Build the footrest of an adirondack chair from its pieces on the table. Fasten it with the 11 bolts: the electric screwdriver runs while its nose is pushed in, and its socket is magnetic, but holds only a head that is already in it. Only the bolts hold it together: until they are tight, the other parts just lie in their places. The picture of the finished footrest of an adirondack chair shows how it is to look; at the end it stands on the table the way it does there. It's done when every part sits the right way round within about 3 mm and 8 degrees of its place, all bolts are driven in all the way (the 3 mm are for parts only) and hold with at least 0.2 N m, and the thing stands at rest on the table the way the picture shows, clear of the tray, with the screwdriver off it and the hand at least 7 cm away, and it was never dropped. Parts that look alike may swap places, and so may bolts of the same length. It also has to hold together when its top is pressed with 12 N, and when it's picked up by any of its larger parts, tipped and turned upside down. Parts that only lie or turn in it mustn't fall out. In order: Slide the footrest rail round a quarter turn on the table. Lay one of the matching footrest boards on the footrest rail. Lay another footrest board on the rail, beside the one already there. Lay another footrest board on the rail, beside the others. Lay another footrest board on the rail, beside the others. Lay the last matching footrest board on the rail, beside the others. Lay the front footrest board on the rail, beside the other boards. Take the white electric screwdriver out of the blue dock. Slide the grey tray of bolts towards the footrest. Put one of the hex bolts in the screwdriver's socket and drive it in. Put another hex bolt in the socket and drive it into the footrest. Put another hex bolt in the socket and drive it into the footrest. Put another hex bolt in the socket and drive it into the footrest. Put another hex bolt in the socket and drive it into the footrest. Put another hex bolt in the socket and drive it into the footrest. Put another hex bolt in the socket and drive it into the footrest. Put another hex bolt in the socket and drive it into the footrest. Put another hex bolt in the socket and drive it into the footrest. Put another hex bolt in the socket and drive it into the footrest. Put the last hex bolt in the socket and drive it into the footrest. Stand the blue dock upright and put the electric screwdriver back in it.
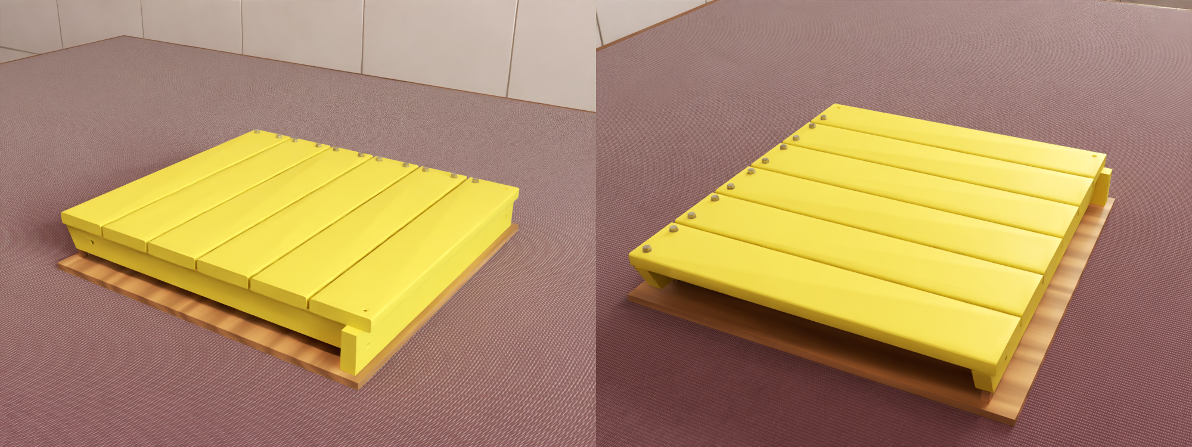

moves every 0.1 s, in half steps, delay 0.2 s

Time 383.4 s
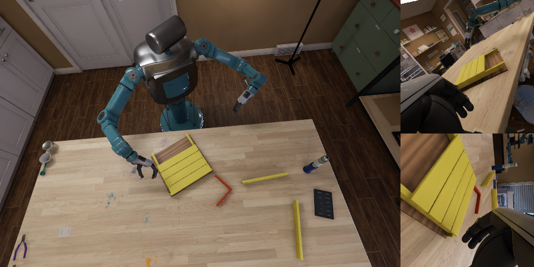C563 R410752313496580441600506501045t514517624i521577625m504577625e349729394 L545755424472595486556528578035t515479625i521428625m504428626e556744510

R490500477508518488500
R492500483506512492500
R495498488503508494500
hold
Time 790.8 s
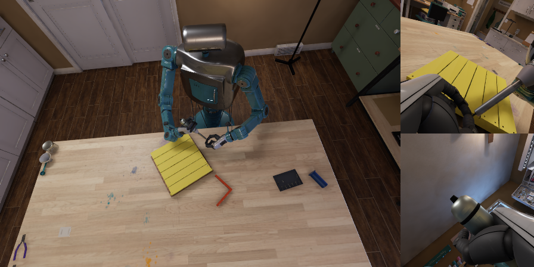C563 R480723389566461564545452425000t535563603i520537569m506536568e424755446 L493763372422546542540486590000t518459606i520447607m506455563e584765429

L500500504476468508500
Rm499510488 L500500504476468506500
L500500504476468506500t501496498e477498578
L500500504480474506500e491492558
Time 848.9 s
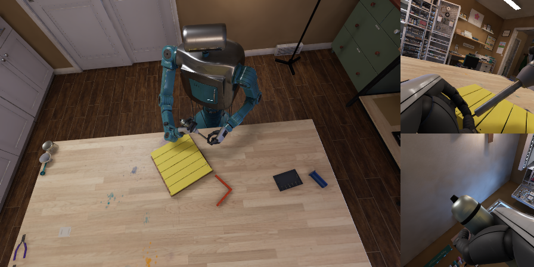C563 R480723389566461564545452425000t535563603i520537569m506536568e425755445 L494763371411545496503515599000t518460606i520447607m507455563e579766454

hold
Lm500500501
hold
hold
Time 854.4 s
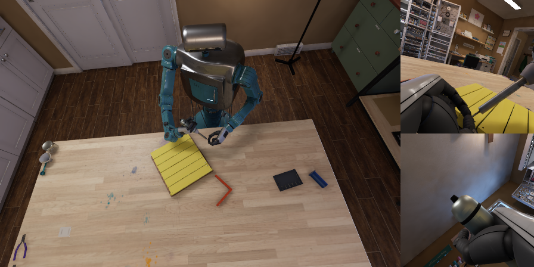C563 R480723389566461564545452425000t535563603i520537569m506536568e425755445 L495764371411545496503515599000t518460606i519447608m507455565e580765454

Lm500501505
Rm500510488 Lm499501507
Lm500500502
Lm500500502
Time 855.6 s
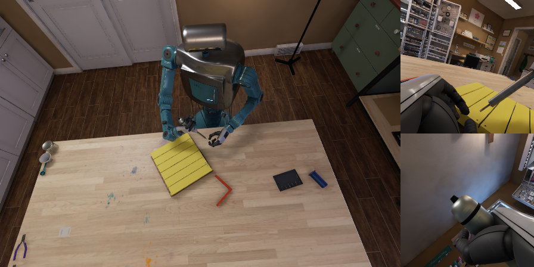C563 R477720389567461564545453424000t535563603i520537569m505536568e422755446 L497766371411546496503515599003t518466606i518440608m507457574e582764454

R516494462510516518500 L508510486500504496500
R529500450512518522500 L508510470500508492500
R537502442514522526500m501510489 L510512456500510486500
R541502438514524526500 L513514442500514480500
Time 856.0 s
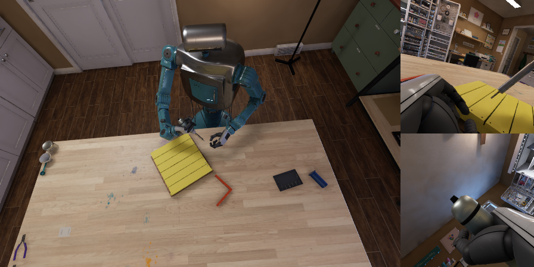C563 R480717382576465555542463418000t535563603i520537569m505536568e419752444 L498768368412547498506515599003t518466606i518440608m506457574e586763449

R539504440514524526500 L513516436500516478500
R541506440516524528500 L511516440500514480500
R541506440516524528500e482464476 L509512448500512482500
R539506440514524528500 L506508464500510488500
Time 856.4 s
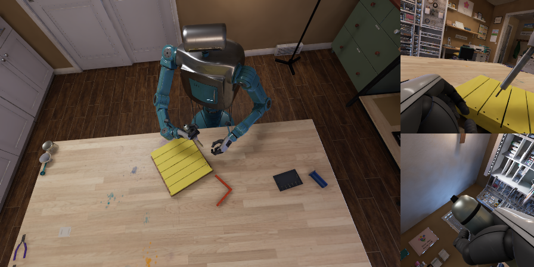C563 R488719369589475539534479408000t535563603i520537569m506536568e418748440 L501772356419559507518513598003t518466606i518440608m506457574e592761429

R537508442514524526500 L504504478498506492500
R535512446514522524500
R532516454512518522500 L500500498
R526524466508514518500
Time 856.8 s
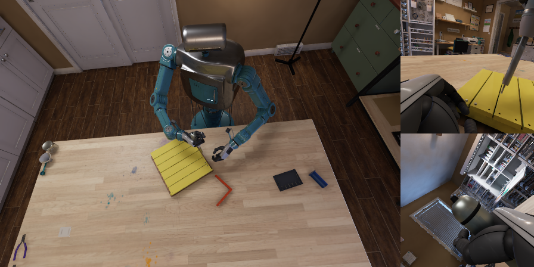C563 R497721356597488522521494402000t535563603i520537569m506536568e417740434 L502774350425565511525512596003t518466606i518440608m506457574e593758421

R518532476506510512500
R510534488m500510489
R506530494502504504500
R504522500
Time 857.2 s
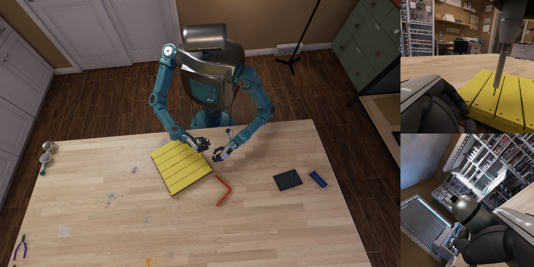C563 R502727349599497513513502401000t535563603i520537569m506536568e419737431 L503774350425565511524512596003t518466606i518440608m506457574e593758421

R500512502
hold
hold
R500500500
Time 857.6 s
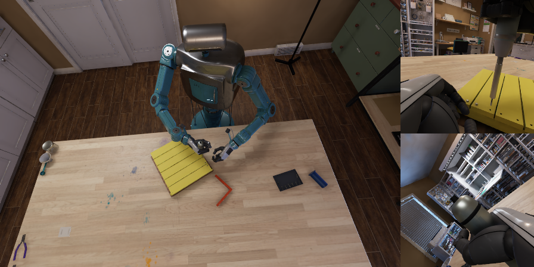C563 R502731349599498512512503401000t535563603i520537569m506536568e419739432 L502774350425565511524512596003t518466606i518440608m506457574e593758421

hold
R500500500500500502500
hold
L500500500
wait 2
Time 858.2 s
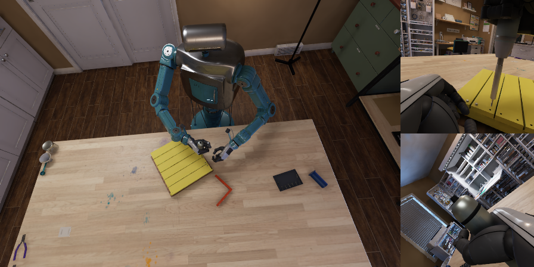C563 R502732349599498512512503401000t535563603i520537569m506536568e419739432 L502774350425565511524512596003t518466606i518440608m506457574e593758421

hold
hold
hold
Rm499510488
Ri501509489
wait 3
Rm501510489
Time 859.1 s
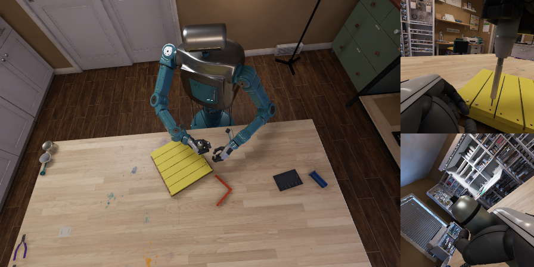C563 R502732349599498512512503401000t535563603i520537569m505536568e419739432 L502774350425565511524512596003t518466606i518440608m506457574e593758421

Ri502508488
hold
hold
hold
Rm500510488
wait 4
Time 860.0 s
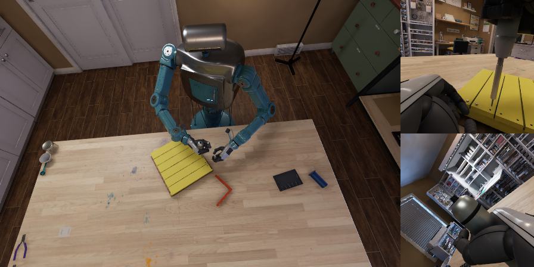C563 R502732349599498512512503401000t535563603i520537569m506536568e419739432 L502774350425565511524512596003t518466606i518440608m506457574e593758421

hold
Ri501508488
hold
hold
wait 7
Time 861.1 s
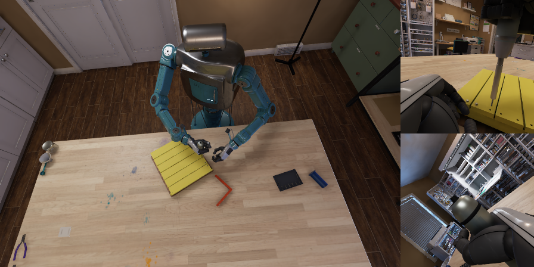C563 R502732349599498512512503401000t535563603i520537569m506536568e419739432 L502774350425565511524512596003t518466606i518440608m506457574e593758421

hold
hold
hold
hold
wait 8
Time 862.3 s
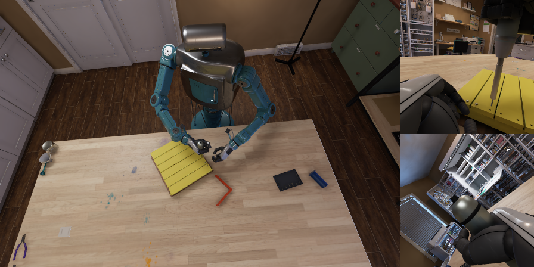C563 R502732349599498512512503401000t535563603i520537569m506536568e419739432 L502774350425565511524512596003t518466606i518440608m506457574e593758421

hold
hold
hold
hold
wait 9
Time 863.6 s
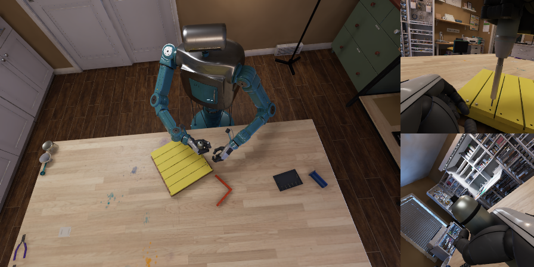C563 R502732349599498512512503401000t535563603i520537569m506536568e419739432 L502774350425565511524512596003t518466606i518440608m506457574e593758421

hold
hold
hold
hold
Ri502508487
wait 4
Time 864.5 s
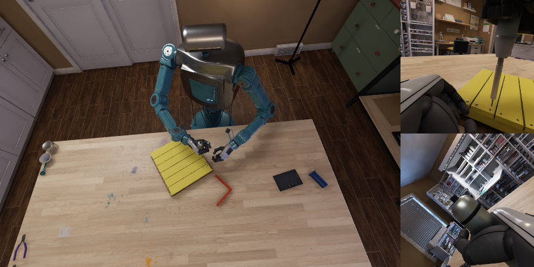C563 R502732349599498512512503401000t535563603i520537569m506536568e419739432 L502774350425565511524512596003t518466606i518440608m506457574e593758421

Ri501508488
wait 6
Rm499510488
hold
hold
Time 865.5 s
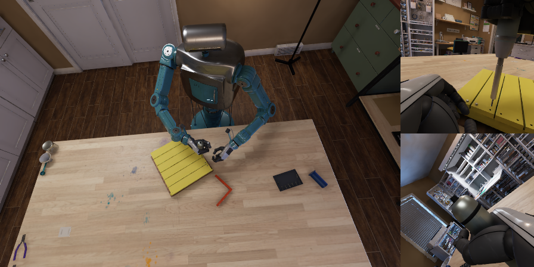C563 R502732349599498512512503401000t535563603i520537569m505536568e419739432 L502774350425565511524512596003t518466606i518440608m506457574e593758421

hold
Rm500510488
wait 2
Rm501510488
hold
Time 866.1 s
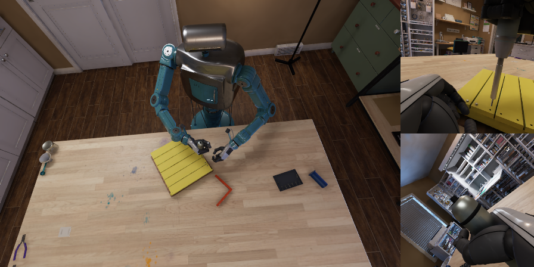C563 R502732349599498512512503401000t535563603i520537569m505536568e419739432 L502774350425565511524512596003t518466606i518440608m506457574e593758421

hold
hold
Rm500510489
hold
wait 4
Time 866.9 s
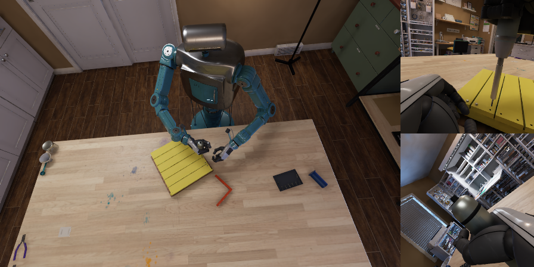C563 R502732349599498512512503401000t535563603i520537569m506536568e419739432 L502774350425565511524512596003t518466606i518440608m506457574e593758421

hold
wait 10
R500500500
R500504500
R500510498
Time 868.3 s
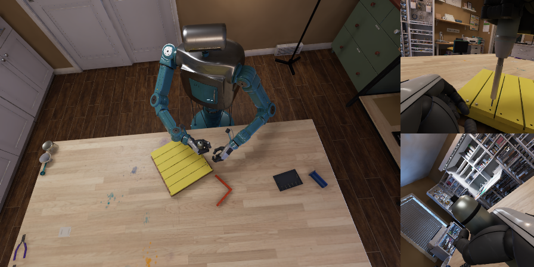C563 R502732349599498512512503401000t535563603i520537569m506536568e419739432 L502774350425565511524512596003t518466606i518440608m506457574e593758421

R500510498
R500506500
R500504500
R500504502
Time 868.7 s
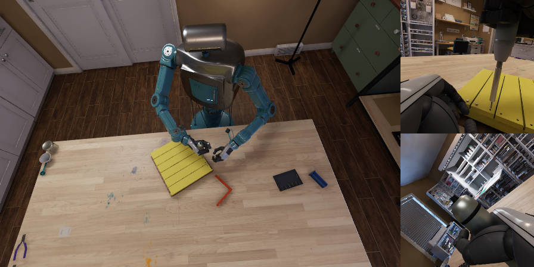C563 R502733349599498512512503401000t535563603i520537569m506536568e420740432 L502774350425565511524512596003t518466606i518440608m506457574e593758421

R502506502
R502506504
R502508504
R502508502
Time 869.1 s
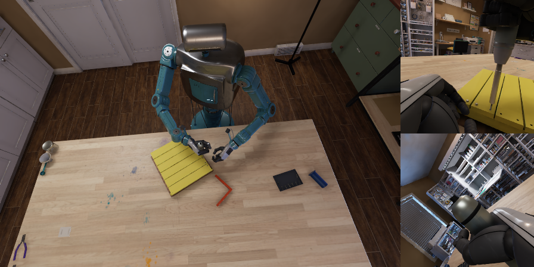C563 R502735349599498512512503401000t535563603i520537569m505536568e421741433 L502774350425565511524512596003t518466606i518440608m506457574e593758421

hold
hold
hold
hold
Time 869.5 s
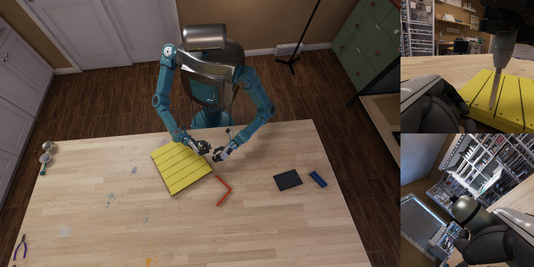C563 R502736349599498512512503401000t535563603i520537569m505536568e421741433 L502774350425565511524512596003t518466606i518440608m506457574e593758421

hold
hold
hold
hold
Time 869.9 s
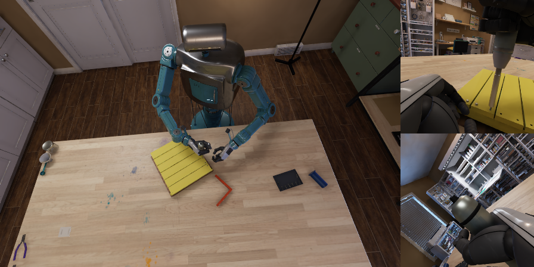C563 R502736349599498512512503401000t535563603i520537569m505536568e421741433 L502774350425565511524512596003t518466606i518440608m506457574e593758421

hold
Ri501509489
hold
hold
hold
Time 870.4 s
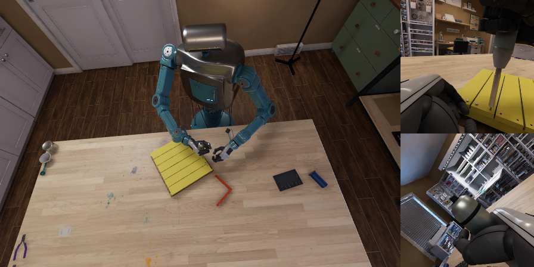C563 R502736349599498512512503401000t535563603i520537569m505536568e421741433 L502774350425565511524512596003t518466606i518440608m506457574e593758421

hold
Ri502508488
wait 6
R500504500
R500508500i501508488
R500508500
R500506500
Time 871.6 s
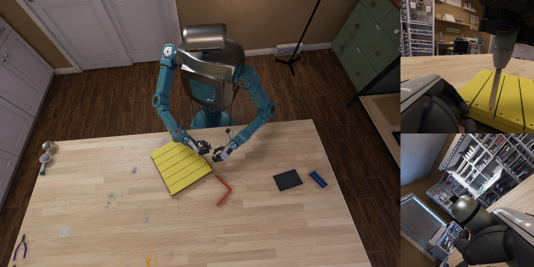C563 R502737349599498512512503401000t535563603i520537569m505536568e422742433 L502774350425565511524512596003t518466606i518440608m506457574e593758421

hold
hold
hold
hold
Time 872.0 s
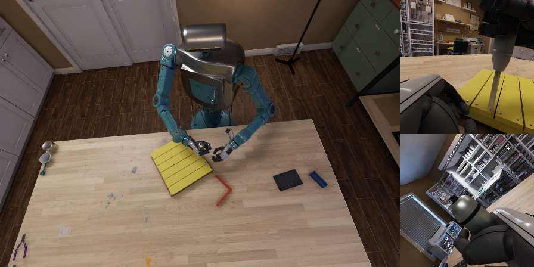C563 R502737349599499512512502401000t535563603i520537569m505536568e422742433 L502774350425565511524512596003t518466606i518440608m506457574e593758421

R500504502e512514506
R500508502
hold
R500508500
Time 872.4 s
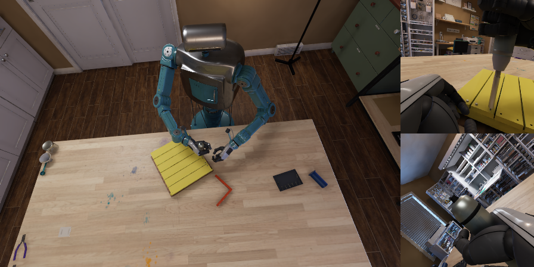C563 R502737349599499512512502401000t535563603i520537569m506536568e423743434 L502774350425565511524512596003t518466606i518440608m506457574e593758421

R500510500
hold
hold
hold
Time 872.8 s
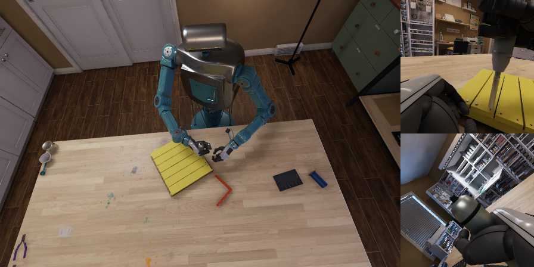C563 R502738349599499512512502401000t535563603i520537569m506536568e423743434 L502774350425565511524512596003t518466606i518440608m506457574e593758421

R498510500
hold
hold
R500510500
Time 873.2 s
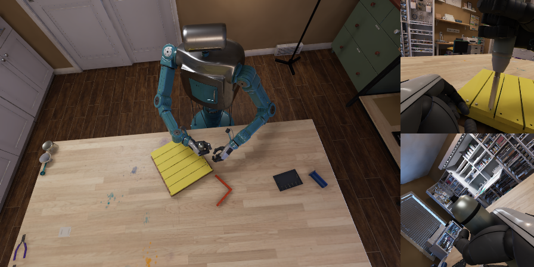C563 R502738349599500512512502401000t535563603i520537569m506536568e423743434 L502774350425565511524512596003t518466606i518440608m506457574e593758421

hold
hold
hold
R498510500m499510488
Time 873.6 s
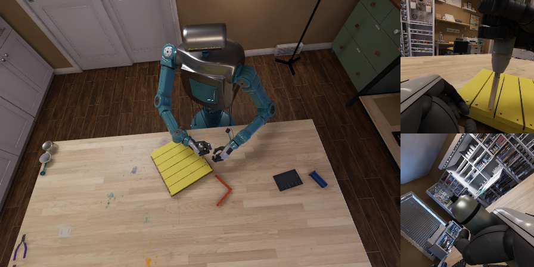C563 R503738349599500512512502401000t535563603i520537569m506536568e424743434 L502774350425565511524512596003t518466606i518440608m506457574e593758421

hold
hold
hold
R498510500
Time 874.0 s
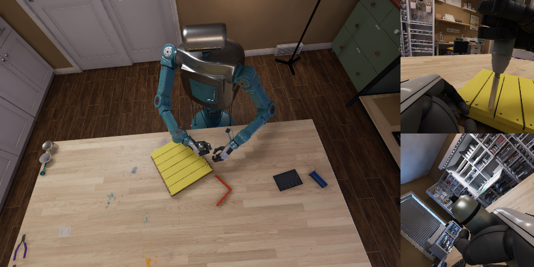C563 R503738349599500512512502401000t535563603i520537569m505536568e424743434 L502774350425565511524512596003t518466606i518440608m506457574e593758421

hold
Rm500510488
R500510500
hold
